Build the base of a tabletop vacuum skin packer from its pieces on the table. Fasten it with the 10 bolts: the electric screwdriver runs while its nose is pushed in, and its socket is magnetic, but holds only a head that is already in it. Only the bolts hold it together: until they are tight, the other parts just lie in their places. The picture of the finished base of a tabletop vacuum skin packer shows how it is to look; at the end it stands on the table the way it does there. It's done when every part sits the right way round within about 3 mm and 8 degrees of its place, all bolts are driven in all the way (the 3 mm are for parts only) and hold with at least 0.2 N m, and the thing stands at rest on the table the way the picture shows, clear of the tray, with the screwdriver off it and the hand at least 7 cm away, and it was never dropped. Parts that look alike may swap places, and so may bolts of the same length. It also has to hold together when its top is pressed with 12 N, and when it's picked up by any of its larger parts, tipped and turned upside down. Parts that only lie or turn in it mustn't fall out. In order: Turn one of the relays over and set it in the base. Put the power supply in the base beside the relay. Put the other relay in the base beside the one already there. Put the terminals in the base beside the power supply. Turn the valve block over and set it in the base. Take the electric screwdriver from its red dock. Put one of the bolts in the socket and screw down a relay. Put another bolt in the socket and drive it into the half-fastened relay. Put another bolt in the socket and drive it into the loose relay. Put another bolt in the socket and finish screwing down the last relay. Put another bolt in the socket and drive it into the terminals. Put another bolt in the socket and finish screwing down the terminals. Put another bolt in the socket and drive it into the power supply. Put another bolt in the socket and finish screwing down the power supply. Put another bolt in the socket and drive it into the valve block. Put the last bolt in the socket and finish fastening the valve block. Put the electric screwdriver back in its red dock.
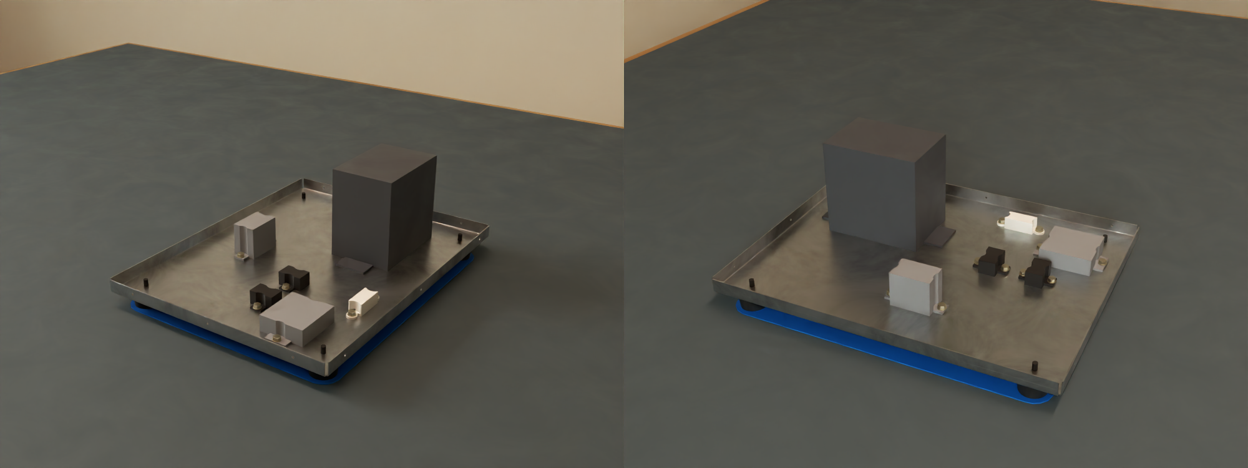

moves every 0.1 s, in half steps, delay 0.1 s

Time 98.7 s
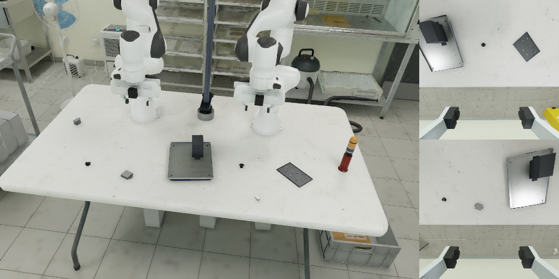C537 R433678547500600500599500488080e416603663 L556676536500600501599500488080e592603649

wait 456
R500502500 L500502500500502500500
R497510497500496500500 L500510502500506498500
R493522492500488500500 L497522505501512496500
R489544483500478500500 L494546511501526494500
R484564478500470500492 L492570517502538490489
R479580473500462500500 L490588520503546488500
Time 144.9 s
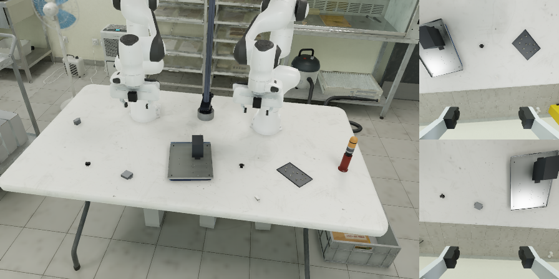C537 R431683545500600500600500497080e416603660 L556681537503600501597497477080e592603648

R476586470500458500481 L488592520501550486470
R474594468500456500500 L488590520503550486500
R473596466498456500500 L490584520504548489482
R472598469498456500500 L492584519504546489500
R471596471498456500500 L490588518505546487500
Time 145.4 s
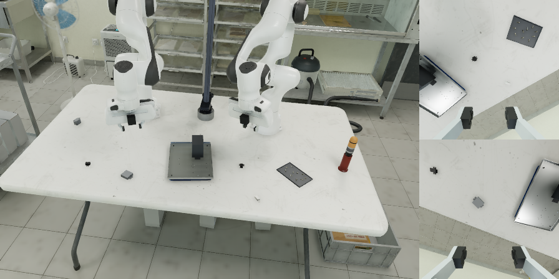C537 R424709536500600501592500540061e415606640 L553706543516599500573488433037e589603639

R472594469498456500500 L490592520507548487500
R472594467498458500500 L489594522509550488500
R473596466498458500500 L489596522511552486500
R472594467498458500500 L489598522514554484500
R476582470498462502500 L491600525515554485500
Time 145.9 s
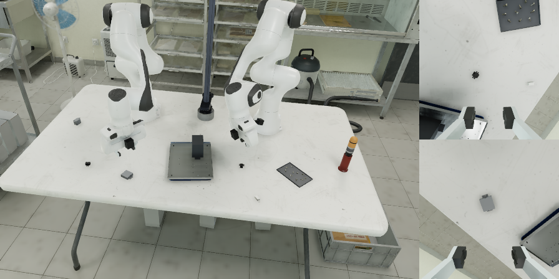C537 R417735527500600501568499573061e413615619 L550732548529596498532488406037e582605622

R483566476498468502500 L491598525515550485500
R489544485498480500500 L491586521513544486500
R493524492498490500500 L493568515511536488500
R499508496 L496544507506524493500
L499524504503512497500
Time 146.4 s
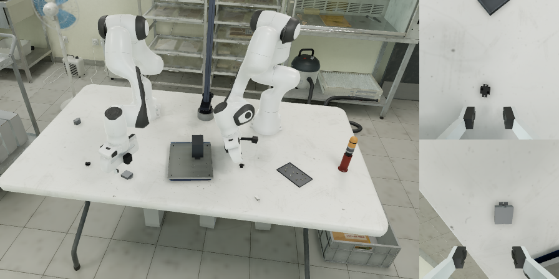C537 R413748523500600500550500586061e411621611 L547754554540591496490500400037e574613605

L500508500
L500502500
L500500500500500500500
hold
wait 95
L502504500500500500496
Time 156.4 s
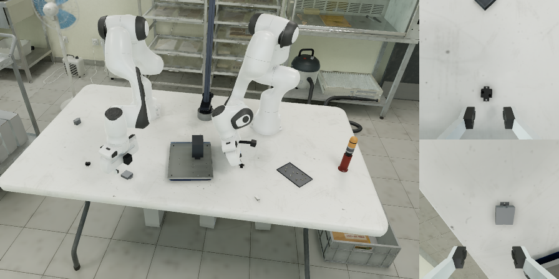C537 R413748523500600500551500586061e411621611 L548756554541591495487500401037e574614604

L503510503
L505520503500502500496
L509532504500504500497
L511536504
L509530504500502500500
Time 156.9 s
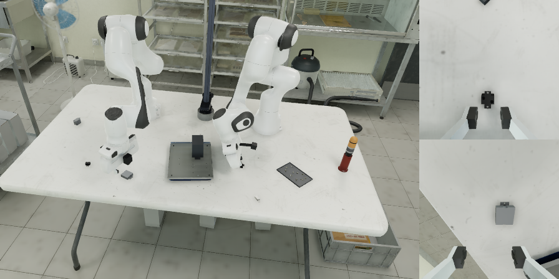C537 R413748523500600500551500586061e411621611 L549763555541591495486501401030e572617599

L506520501
L504514499
L504508499
L502506500
L500502500500500500496
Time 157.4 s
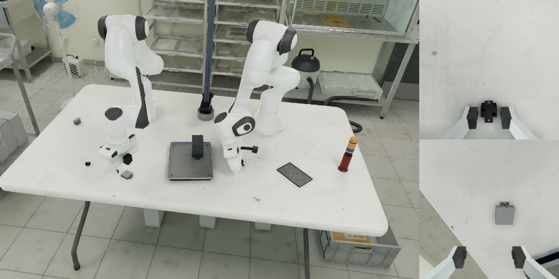C537 R413748523500600500551500586061e411621611 L551766555541591494485500401030e571619597

L500500500
hold
L500500500500500500496
hold
L500500500500500500496
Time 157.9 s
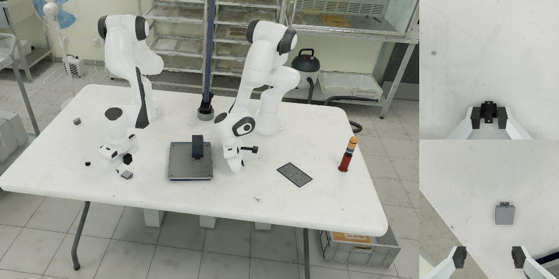C537 R413748523500600500551500586061e411621611 L551766554541591494485500401022e571619596

hold
hold
hold
L500500500500500500496
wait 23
L500498500500502502500
L500494500500504508500
L498488500503508517500
L498484500506514528500
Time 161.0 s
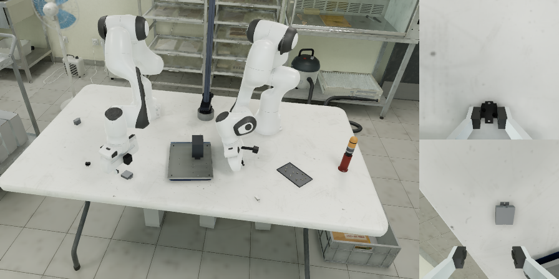C537 R413748523500600500551500586061e411621611 L550765555535593493481500402021e573617598

L498482500510522539500
L498484500515524546500
L498490500517524547500
L498496500516522542500
L498500500516522540500
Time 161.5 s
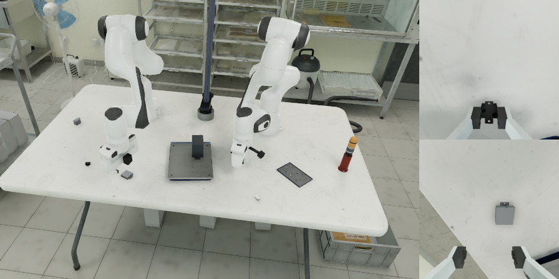C537 R413748523500600500551500586061e411621611 L549762555498600503460501408021e588615597

L500504502520522541500e607526468
L498506502523522544500
L498510502526522542500e632558465
L498510500525520538500
L498512500518516528500
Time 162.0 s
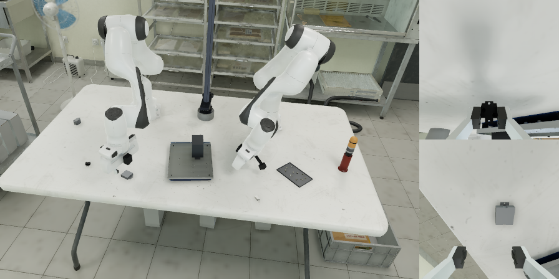C537 R413748523499600500551500586061e411621611 L549763556466590527441501420021e618627588

L500514500511510517500
L500512500507504508500
L500508500
hold
L500502500
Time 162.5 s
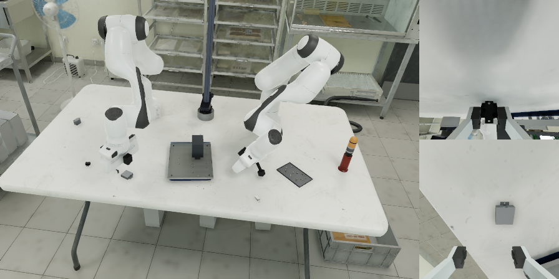C537 R413748523500600500551500586061e411621611 L549766556460585533437501422021e625633586

hold
L500502500500500500515
L500502500500500500509
hold
hold
hold
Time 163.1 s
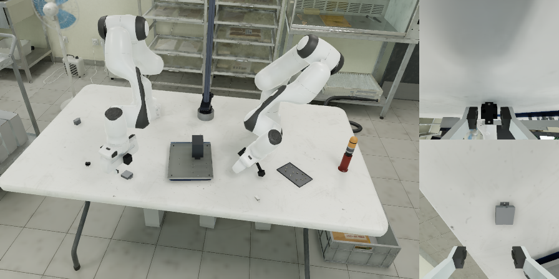C537 R413748523500600500551500586061e411621611 L549766556460585533437501422030e625633586

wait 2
L500496500
L500492500
L503482497
L505474495500500498500
L508466493500500492500
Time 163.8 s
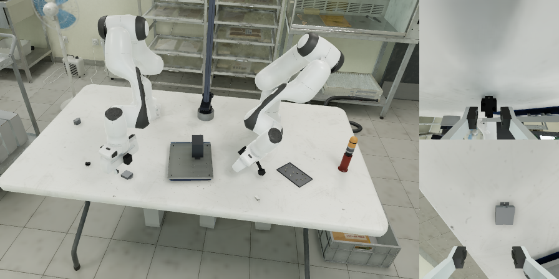C537 R413748523500600500551500586061e411621611 L549763555460586533437501422030e625630588

L505464497501504484500
L504472501502506470500
L499484506503510456504
L494492507500510445500
R500500500 L494498507493510439507
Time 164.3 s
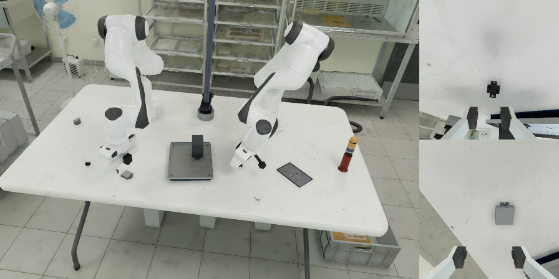C537 R413748523500600500551500586061e411621611 L550757556491593536437523426034e606619593

L492500507484512439500
L492502507476512442500
L491502506467512446500
L491502506459512452500
L489502504451514461500
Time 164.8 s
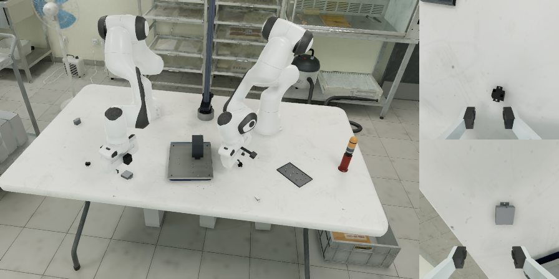C537 R413748523500600500551500586061e411621611 L548757557542590512446535424037e584617595

L491502504446516466500
L491502504443516471500
L491502504444518476500
L493500505449516481500
L493500505456514485500
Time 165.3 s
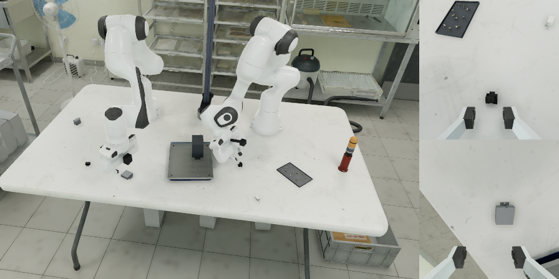C537 R413748523500600500551500586061e411621611 L546757558560571463441509420037e571618598

L495500503470510489500e477514491
L497502503485506493500
L500502502495502497500
hold
L502500500
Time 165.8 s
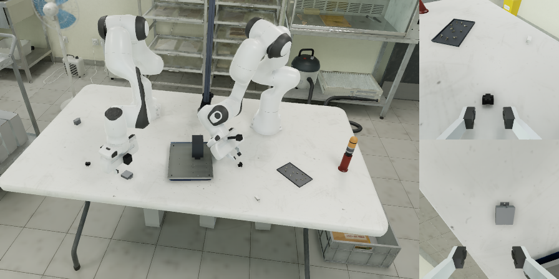C537 R413748523500600500551500586061e411621611 L545757558562561451438500422037e568620597

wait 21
L500502500500500500497
L502508498500500500509
L505516497500500500497
L509526496500500500497
L511532494
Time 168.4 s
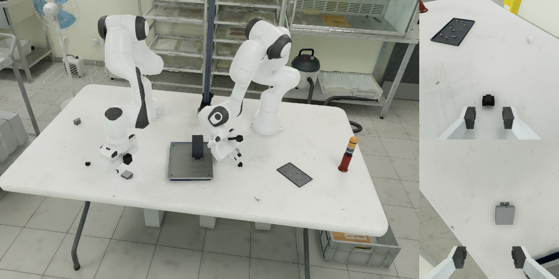C537 R413748523500600500551500586061e411621611 L546759558562561451438500422031e567622594

L512528492
L510518492
L508510493
L505508495
hold
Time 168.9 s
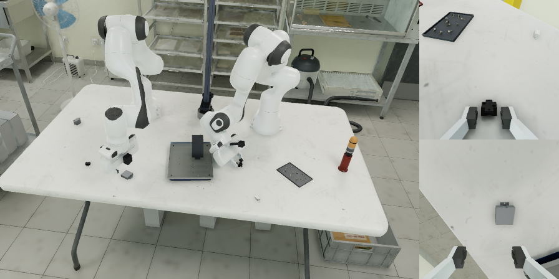C537 R413748523500600500551500586061e411621611 L548765556562561451438500422031e567625590

L502502500500500500497
L500500500500500500509
hold
L500500500500500500497
hold
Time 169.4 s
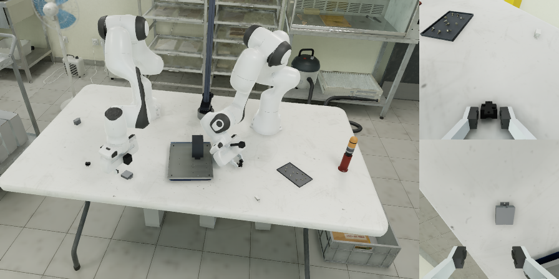C537 R413748523500600500551500586061e411621611 L549766556562561451438500422030e567626589

hold
hold
L500500500500500500497
hold
L500500500500500500497
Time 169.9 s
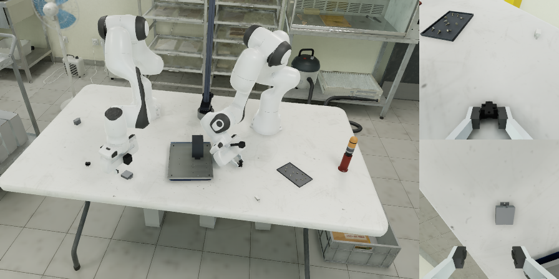C537 R413748523500600500551500586061e411621611 L549766556562561451438500422021e567626589

hold
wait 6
Le467492528
hold
hold
hold
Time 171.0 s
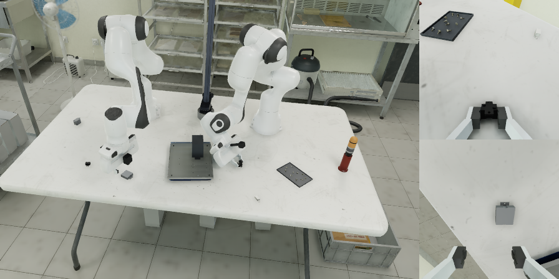C537 R413748523500600500551500586061e411621611 L549766556562561451438500422021e563625593

R500500500
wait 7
L500496500503500503500
L500492500508500510500
L500488498516500522500
L500486498526500532500
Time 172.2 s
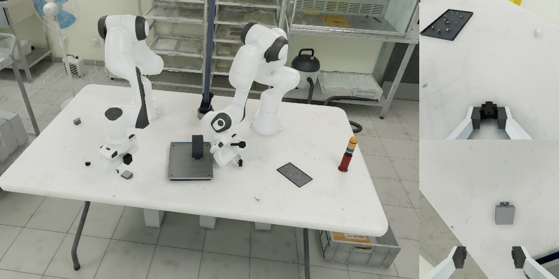C537 R413748523500600500551500586061e411621611 L549765556558566453438500422021e567621595

L500486500535500544500
L500488502542498552500
L500488502546498555500
L498492502544500554500
R500500500 L496498499538500551500e574506479
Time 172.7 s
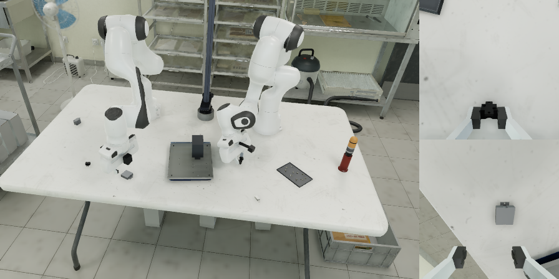C537 R413748523500600500551500586061e411621611 L548761557524596483437502422021e583614599

L498502498535498546500
L500504500535498546500
L498506500535498546500
L498508500535498546500e642558465
L498508500534498544500
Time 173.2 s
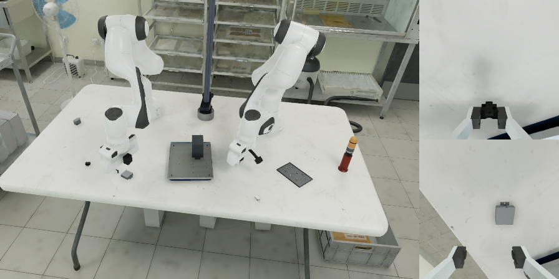C537 R413748523499600500551500586061e411621611 L547762557482597516437502422021e612623590

L498510502530498541500
L498512500520498529500
L498512500511498517500
L498510500505498507500
R500500500 L502508500
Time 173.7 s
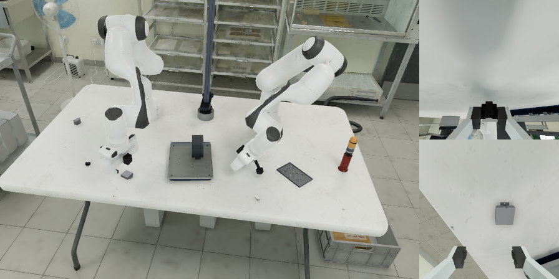C537 R413748523499600500551500586061e411621611 L547765557458584533437500422021e632637586

L502506498
L502506498
L502506498
L502508498
L502506498
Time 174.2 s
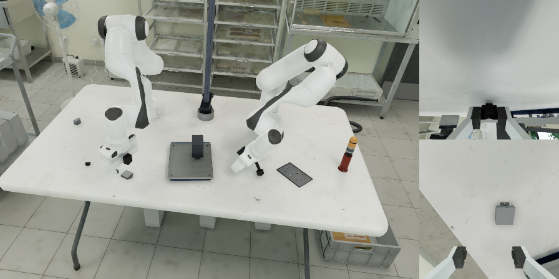C537 R413748523500600500551500586061e411621611 L547766557457584534438500422021e632638586

hold
hold
L500502500500502498509
hold
hold
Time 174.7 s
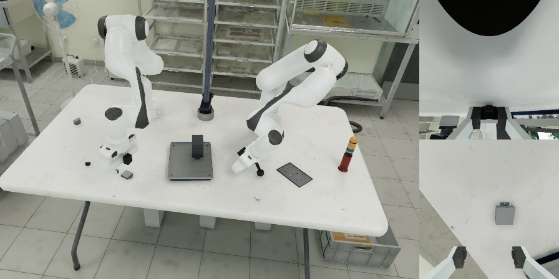C537 R413748523500600500551500586061e411621611 L548766557458584534437501422030e632638586

hold
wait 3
L502494498
L505486497
L507476495
L507468495498500498505
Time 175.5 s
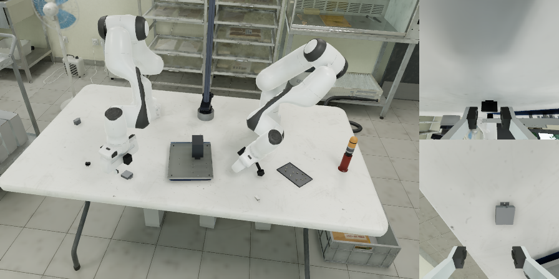C537 R413748523500600500551500586061e411621611 L548765556458584534437501422030e632636588

L501462496493500492500
L491464502487500483513
L478484518478500471500
L468500526469500463500
L464506527468500460500e342438519
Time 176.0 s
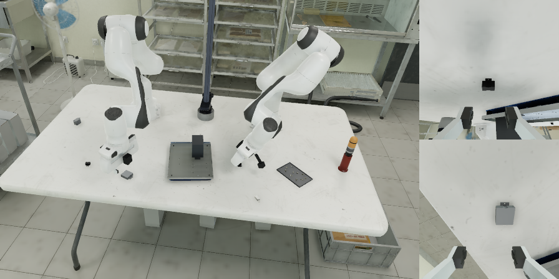C537 R413748523500600500551500586061e411621611 L546758558473594523438501422043e613621593

R500500500 L466504523470500461500e362458526
L475504519476502470500
L485502513482502480500
L492500507490500490500
R500500500
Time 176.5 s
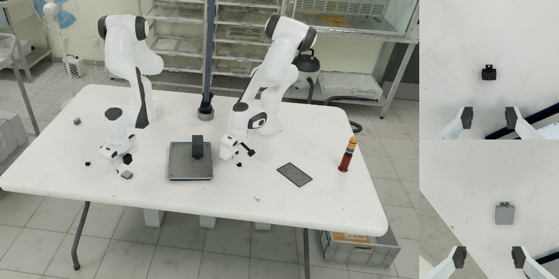C537 R413748523500600500551500586061e411621611 L540759563500600500438500422043e589614599

hold
hold
hold
L500500502
hold
L500500500
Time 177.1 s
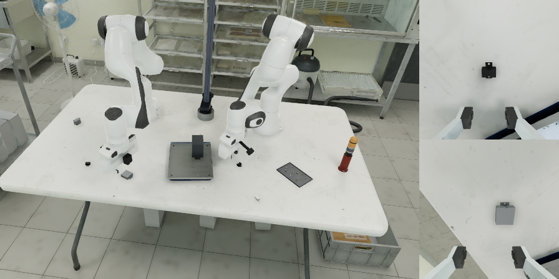C537 R413748523500600500551500586061e411621611 L539759563500600500438500422043e588614599

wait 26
L500500500500500500493
L505502497
L512506490500500500491
L522512482
L532518474
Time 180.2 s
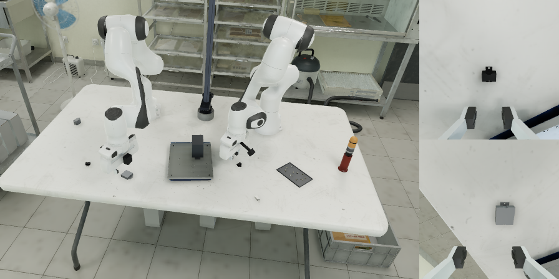C537 R413748523500600500551500586061e411621611 L542760561500600500438500422034e590615597

L532522474
L524524483
L515522489
L507518495
L500512498
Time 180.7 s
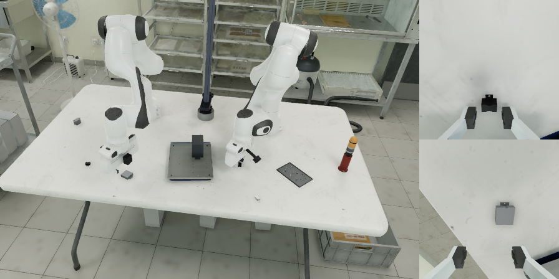C537 R413748523500600500551500586061e411621611 L548766557500600500438500422034e591619591

L500508500500500500466
L500504500
hold
hold
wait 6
Le487498503
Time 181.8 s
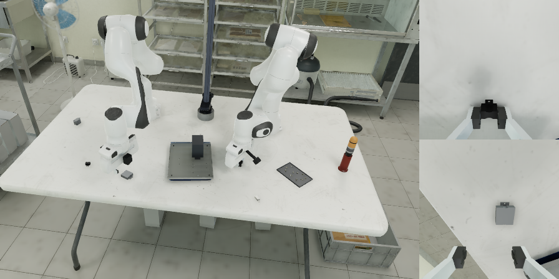C537 R413748523500600500551500586061e411621611 L548767557500600500438500422021e591620590

hold
hold
hold
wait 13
L500494500
L498486500
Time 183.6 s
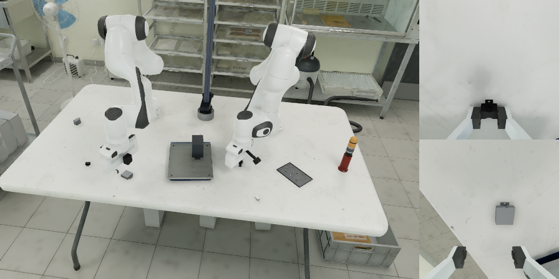C537 R413748523500600500551500586061e411621611 L548767557500600500438500422021e590619591

L489472496500504500500
L475462491500510500500
L451456481500520500500
L430458473500530500500
L411462467500538500500
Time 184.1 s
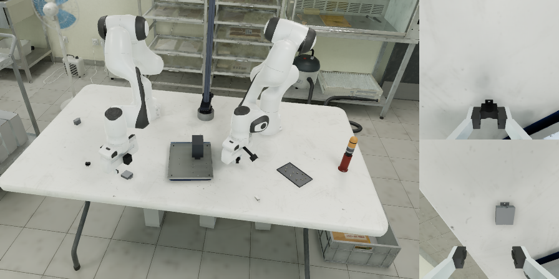C537 R413748523500600500551500586061e411621611 L540758554500600500429500429021e590616596

L401470465500540500500
L396484468500544500500
L395494467498544502500
L396500468498544502500
L399500466500544502500
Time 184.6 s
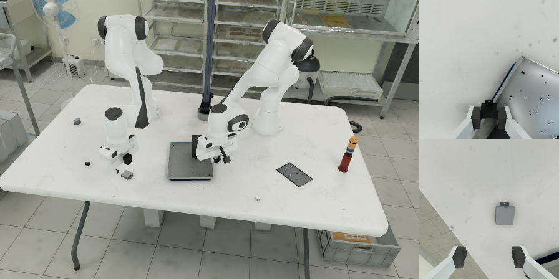C537 R413748523500600500551500586061e411621611 L516753546501600501409501459021e586621588

L406500470500542502500
L418498474498536502500
L442498484498524502500
L467498491498512502500
hold
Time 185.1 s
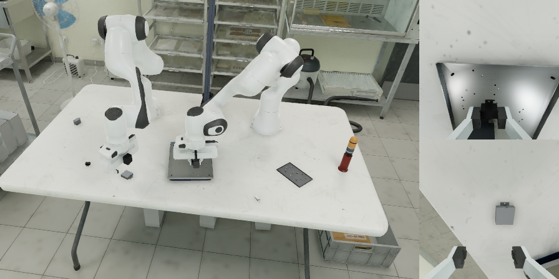C537 R413748523500600500551500586061e411621611 L492752538501600500400501494021e578633578

R500500500 L498500500
L500502500500500500500
L500500500
hold
hold
hold
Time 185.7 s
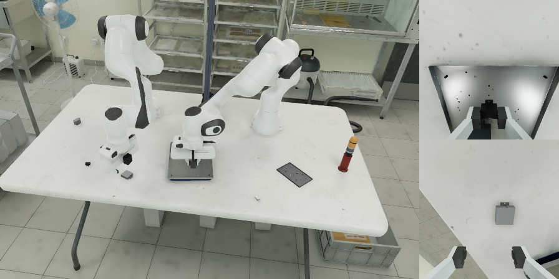C537 R413748523500600500551500586061e411621611 L491752538500600500400500494021e578633578

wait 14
L500508500
L500518502
L501528506
L499532506
L499532504
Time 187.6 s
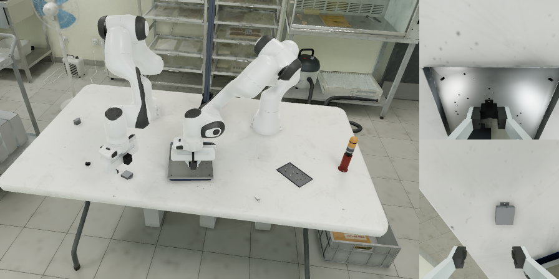C537 R413748523500600500551500586061e411621611 L491757539500600500400500494021e577636576

L500524502
L500514500
L500510498
hold
hold
